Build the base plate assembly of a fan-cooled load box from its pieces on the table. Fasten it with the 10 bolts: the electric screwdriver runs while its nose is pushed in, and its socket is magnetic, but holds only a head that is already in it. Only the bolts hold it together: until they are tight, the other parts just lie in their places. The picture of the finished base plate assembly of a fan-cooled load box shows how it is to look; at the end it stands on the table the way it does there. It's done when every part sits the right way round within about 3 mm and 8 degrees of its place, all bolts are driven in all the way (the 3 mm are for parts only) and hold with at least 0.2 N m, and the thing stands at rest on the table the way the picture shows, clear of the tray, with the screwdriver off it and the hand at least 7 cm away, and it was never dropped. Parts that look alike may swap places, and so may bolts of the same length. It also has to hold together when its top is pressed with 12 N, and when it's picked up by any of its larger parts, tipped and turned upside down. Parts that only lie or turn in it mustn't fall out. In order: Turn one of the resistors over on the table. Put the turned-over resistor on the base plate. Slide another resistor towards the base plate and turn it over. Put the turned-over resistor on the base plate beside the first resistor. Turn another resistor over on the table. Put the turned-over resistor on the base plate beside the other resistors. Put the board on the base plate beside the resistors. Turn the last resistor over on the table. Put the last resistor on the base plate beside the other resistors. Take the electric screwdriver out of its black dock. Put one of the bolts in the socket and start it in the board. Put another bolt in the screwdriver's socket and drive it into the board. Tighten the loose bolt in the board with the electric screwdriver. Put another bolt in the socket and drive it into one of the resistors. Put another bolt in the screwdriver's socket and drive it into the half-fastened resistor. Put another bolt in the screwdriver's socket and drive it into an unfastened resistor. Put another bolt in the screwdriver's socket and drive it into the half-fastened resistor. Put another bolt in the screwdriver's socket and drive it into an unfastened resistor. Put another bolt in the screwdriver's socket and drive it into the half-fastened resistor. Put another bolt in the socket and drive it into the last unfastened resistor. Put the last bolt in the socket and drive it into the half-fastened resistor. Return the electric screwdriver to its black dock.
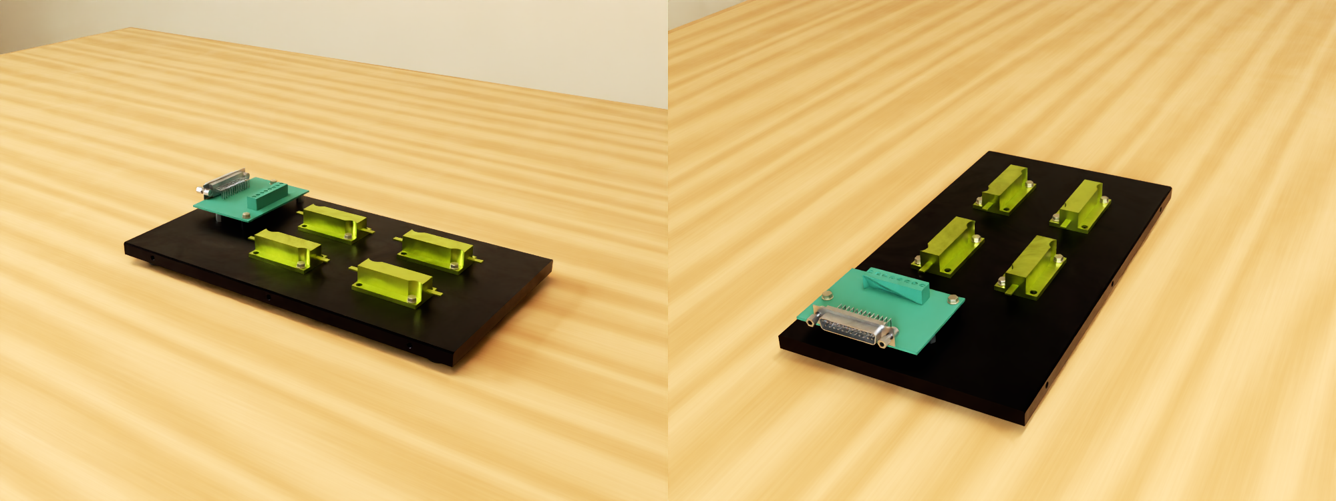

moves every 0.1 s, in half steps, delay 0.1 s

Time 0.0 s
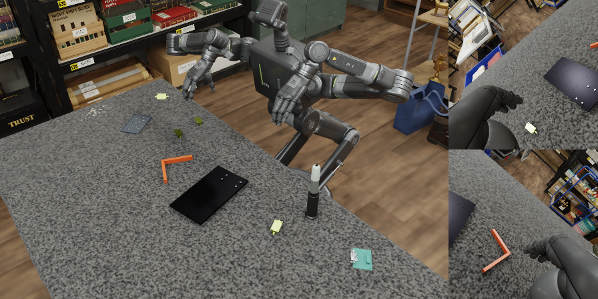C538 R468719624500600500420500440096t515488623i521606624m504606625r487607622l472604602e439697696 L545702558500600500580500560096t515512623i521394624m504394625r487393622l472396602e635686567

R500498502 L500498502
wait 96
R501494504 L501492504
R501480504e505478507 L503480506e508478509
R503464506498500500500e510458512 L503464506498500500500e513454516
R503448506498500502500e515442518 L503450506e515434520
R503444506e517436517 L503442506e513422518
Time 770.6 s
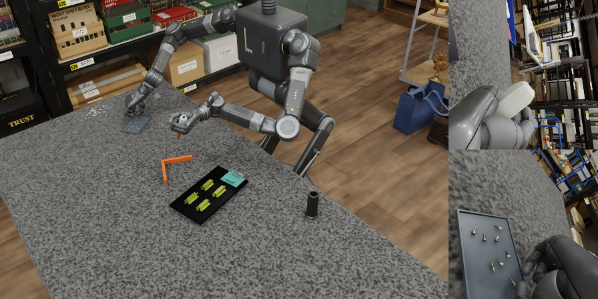C538 R378785689484597516411493455001t518535606i518559608m506543574r490540566l479539560e432714765 L435724589405470489503458591000t535436602i520461566m505462566r491466562l478468559e551745594

R504512499
R504508501
R502506502
R502508502 Li501491493
R502508502 Ll499491489
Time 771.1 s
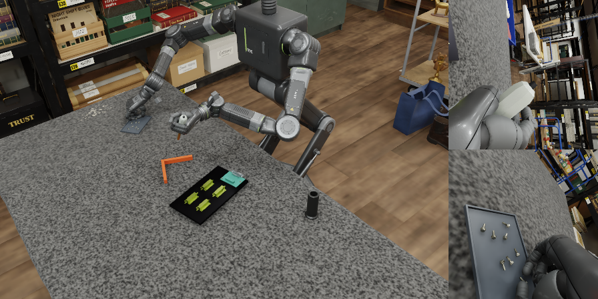C538 R379788689484597516411493455001t517535606i518559608m506543574r490540566l479539560e432716763 L435724589405470489503458591000t535436602i520461566m506462566r491466562l478468559e551745594

R502508502500500498500
R502508502t500503501i500496501
hold
Ri500496501 Lr499492494
Rt500502501i500496501
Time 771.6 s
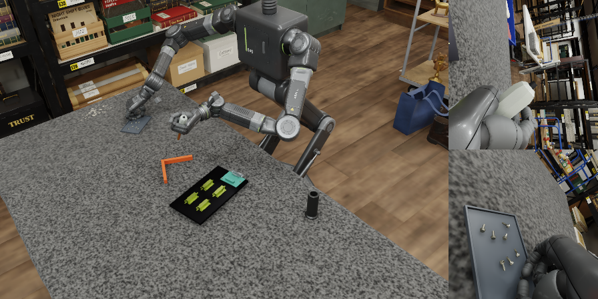C538 R378789689485598515411493455000t517538606i519556607m506543574r490540566l479539560e432716763 L435724589405470489503458591000t535436602i520461566m506462566r491466562l477468559e551745594

Ri500496501
Ri500496501
R505506503t500503501 Lm500490493
R505502503t501500500i500499500
R505496503t501502498i500497498m500501498r500500498l500500498e498492500 Lr499493493l500491489
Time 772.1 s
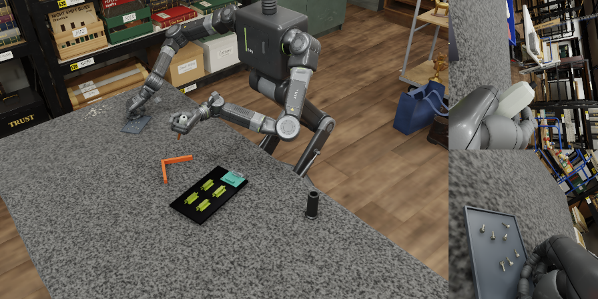C538 R378788689485598515411493455000t517539607i519553608m506543574r490540566l479539560e432716763 L435724589405470489503458591000t535436602i520461566m506462566r491466562l477468559e551745594

R505490503t501504497i501496497m500500497r500500497
R504484501t501505497i501495497m500500497l501500497
R504480501t501506497m500500497r500500497l501501497
R502482502m500500497r500500497
R502488500m500500497l500500498
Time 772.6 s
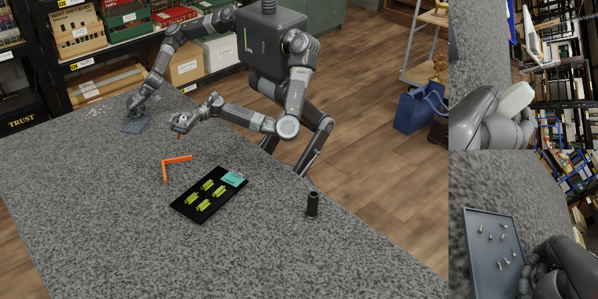C538 R379786689485598516411494455000t518539606i519552607m507543570r491540562l479540556e432714764 L435724589405470489503458591000t535436602i520461566m506462566r490466562l478468559e551745594

R502494500m500500497r499500497l500500498
Ri501495497m500500497l500500498
Rm500500497r500501497l500501498 Lm499491493
Rm500500497l500501498
Rr500501498l500501498
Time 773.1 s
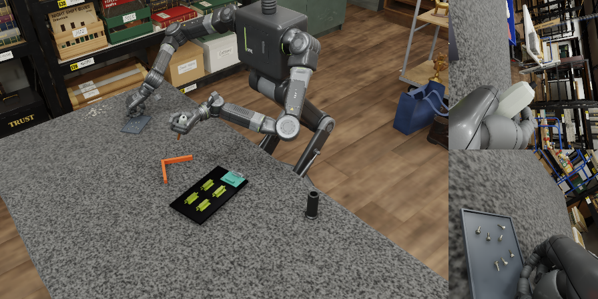C538 R379785689485598516411494455000t518539606i519552607m507544565r490541558l479540553e432714764 L435724589405470489503458591000t535436602i520461566m505462566r490466562l478468559e551745594

Rt500505497m500501498r499501499
Rr499501499l500501499
Rm500501499
Rr500502499
Rr500501499
hold
hold
Lm500491493
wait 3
R502496500500498502500 Ll501490489
R504496499500494502500
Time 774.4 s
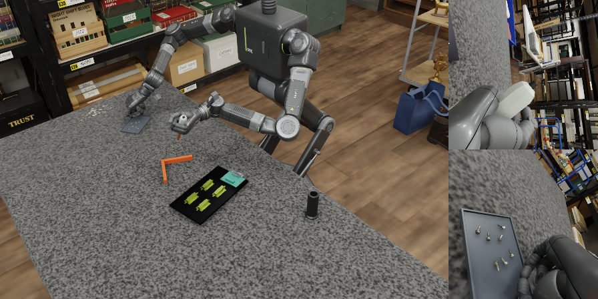C538 R379785689485598516411494455000t518539606i519552607m507545563r490543556l478542551e432714764 L435724589405470489503458591000t535436602i520461566m505462566r490466562l478468559e551745594

R506496499500486500500
R508496497500478500500 Lm500491492
R509498494502470500500
R513498494502464498500 Ll499491489
R513496494502460498500
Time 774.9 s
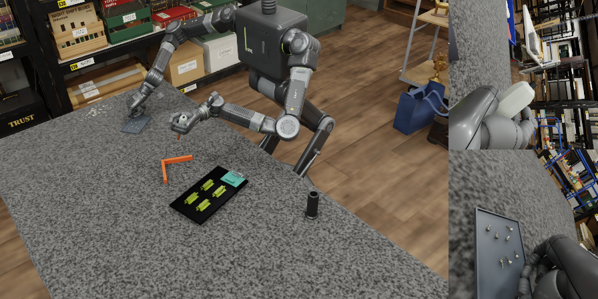C538 R380785688482597514420494440000t518539606i519552607m507545563r490543556l478542551e432712767 L435724589405470489503458591000t535436602i520461566m506462566r490466562l478467559e551745594

R511496494502460500500i501494497
R509498494502460500500
R511498494502460500500 Lr500493493
R511496492500460498500
R511496494502460498500
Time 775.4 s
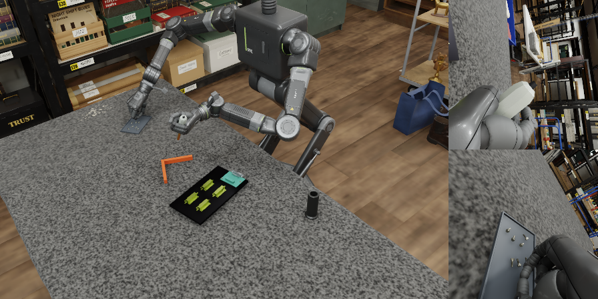C538 R382785687479597509446496416000t518539606i519552607m507545563r490543556l478542551e432708770 L435724589405470489503458591000t535436602i520461566m506462566r491466562l478468559e551745594

R509496494502460500500e489474498
R511496494502460500500
R511496494502460498500 Lm500491493
R512496496502460498500
R512498496502460500500
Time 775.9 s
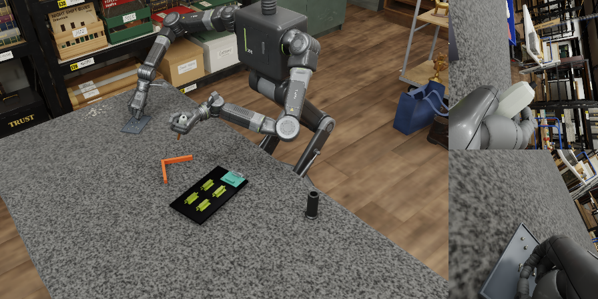C538 R384785685479598503478498402000t518539606i519552607m507545563r490543556l478542551e430703769 L435724589405470489503458591000t535436602i520461566m506462566r491466562l478468559e551745594

R512498496502458500500
R511500494502464498500 Lr499493493
R511508494500474498500
R508514497500484500500
R504512499
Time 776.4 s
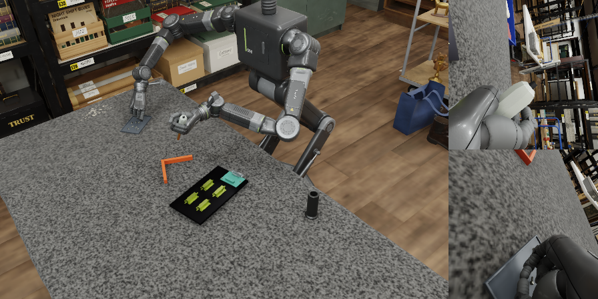C538 R386787684479598498507499400000t518539606i519552607m507545563r490543556l478542551e429704767 L435724589405470489503458591000t535436602i520461566m506462566r491466562l478468559e551745594

R502506500t500503498i501497498 Li502491493
Rt500501500i500499500
Rt500499500i500501500
Rt500498500i500502500
Rt500497500i500503500
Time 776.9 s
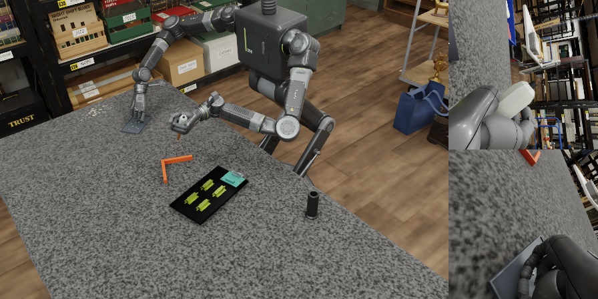C538 R386788684479598498509499400000t518539606i519552608m507545563r490543556l478542551e430706766 L435724589405470489503458591000t535436602i521461566m506462566r491466562l478468559e551745594

Rt500496500i499506500m500499504r500499502l500499501 Li500491493
Rt500498500m500499506r500498506l500500503
Rm500500506r500499505l500499503 Ll499491488
Rm499500506r500499503l501498506
Rm500500502r500498504
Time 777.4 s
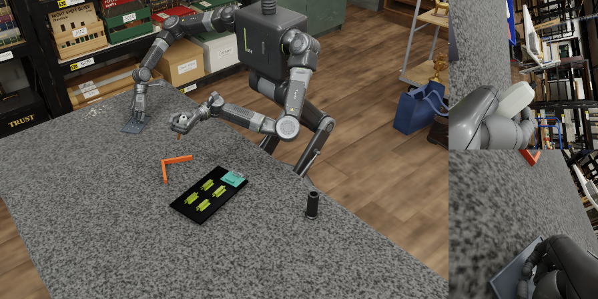C538 R386788684479598498509499400001t517535606i518559607m507544569r490541561l478541554e430706766 L435724589405470489503458591000t535436602i520461566m506462566r491466562l478468559e551745594

R502494500m500500502l500500503 Lm499490493r499492493
R502490500m500500502l500500502 Ll500491489
R502480500m500499503r500500502
R504464499500504500500m500500502
R502460500500512498500m500500502r500501501
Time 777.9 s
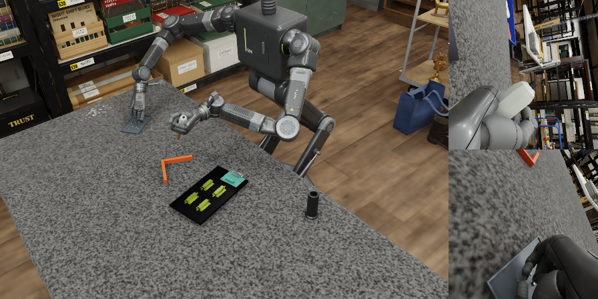C538 R386786684479598498509499400001t517535606i518559608m507543573r490539565l478539559e430705767 L435724589405470489503458591000t535436602i520461566m505462566r491466562l478468559e551745594

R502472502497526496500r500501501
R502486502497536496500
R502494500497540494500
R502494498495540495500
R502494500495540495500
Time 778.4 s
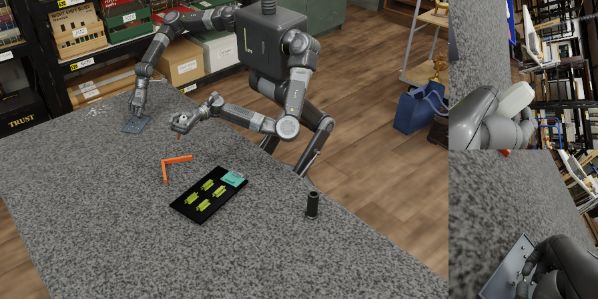C538 R386781684483598501483498402001t517535606i518559608m507543574r490540566l478539559e430701769 L435724589405470489503458591000t535436602i520461566m505462566r491466562l478468559e551745594

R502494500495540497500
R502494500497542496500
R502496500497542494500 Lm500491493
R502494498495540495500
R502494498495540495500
